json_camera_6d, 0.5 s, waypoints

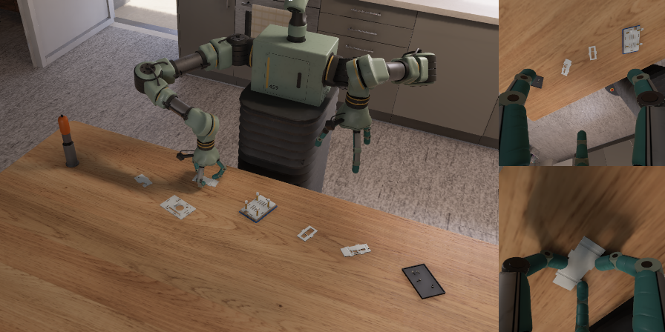R -156 50 1813, -4 80 60, 31 -57 76, 43, tips 0 -31 133, 24 15 132, -24 15 132. L 271 -45 1387, -4 79 62, -92 -27 28, 142, tips 0 82 147, 71 -41 147, -71 -41 147. Base. Camera 1158, 4 -79 -61
{"right": {"position": [-0.156, 0.050, 1.813], "rotation": [-0.951, -0.214, 0.223, 0.307, -0.566, 0.765], "gripper": 0.043, "thumb": [0.000, -0.031, 0.133], "index": [0.024, 0.015, 0.132], "middle": [-0.024, 0.015, 0.132]}, "left": {"position": [0.271, -0.045, 1.387], "rotation": [-0.386, 0.557, -0.735, -0.922, -0.269, 0.280], "gripper": 0.142, "thumb": [0.000, 0.082, 0.147], "index": [0.071, -0.041, 0.147], "middle": [-0.071, -0.041, 0.147]}, "base": [0.000, 0.000, 0.000]}

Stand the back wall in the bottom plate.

{"right": {"position": [-0.154, 0.026, 1.795], "rotation": [-0.951, -0.214, 0.223, 0.306, -0.568, 0.764], "gripper": 0.027, "thumb": [0.000, -0.025, 0.131], "index": [0.020, 0.011, 0.130], "middle": [-0.019, 0.011, 0.130]}, "left": {"position": [0.271, -0.045, 1.387], "rotation": [-0.386, 0.557, -0.736, -0.922, -0.269, 0.279], "gripper": 0.142, "thumb": [0.000, 0.082, 0.147], "index": [0.071, -0.041, 0.147], "middle": [-0.071, -0.041, 0.147]}, "base": [0.000, 0.000, 0.000]}
